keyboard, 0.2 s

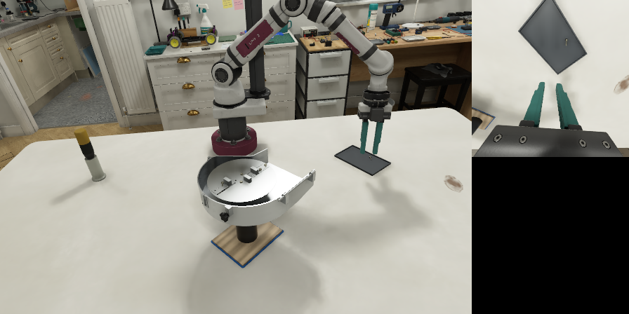R 349 523 767, -5 98 -19, 98 1 -19, 23. Camera 613, -5 56 83, 100 9 0

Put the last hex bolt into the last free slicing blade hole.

> d22 f19 w34 q4 x3
